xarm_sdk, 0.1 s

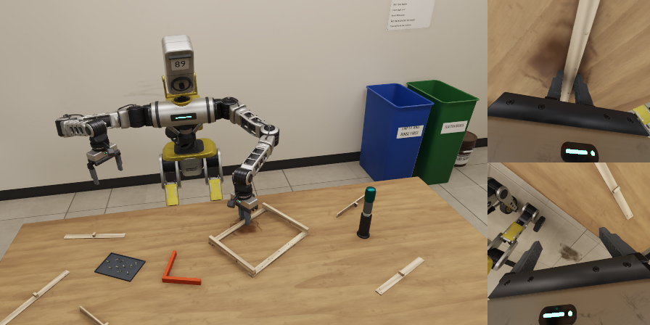R 370 -320 191, 0 1 -100, 76 -65 -1, 110. L 551 210 13, 1 0 -100, -83 -56 -1, 22. Base. Camera 1668 65 931, -86 12 -50, 15 99 -4
right.set_servo_cartesian([369.7, -320.2, 191.0, -179.6, -0.1, 49.6])
right.set_gripper_position(850)
left.set_servo_cartesian([551.0, 209.8, 12.8, -179.5, -0.3, -55.7])
left.set_gripper_position(173)
base.move(0.0, 0.0, 0.0)

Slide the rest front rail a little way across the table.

right.set_servo_cartesian([369.7, -320.1, 191.1, -179.7, -0.1, 49.6])
left.set_servo_cartesian([536.9, 210.1, 12.8, -179.9, -0.3, -55.5])
left.set_gripper_position(106)
